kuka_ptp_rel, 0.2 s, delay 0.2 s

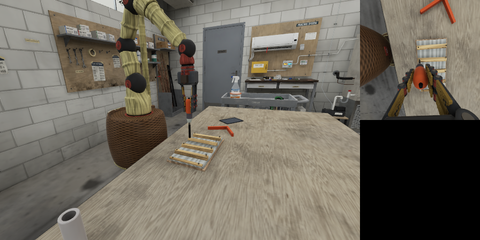R joints 10 -13 30 117 0 44 84, 411 -71 955, 2 -1 -100, 100 -8 3, 33. Torso joints 141. Base. Camera 712 -817 1141, -41 86 -29, 91 42 -3

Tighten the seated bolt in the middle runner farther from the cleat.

PTP_REL {A1 0.12, A2 -0.02, A3 -0.07, A4 -0.03, A5 0.00, A6 0.12, A7 -0.13}
GRIP(24.0)
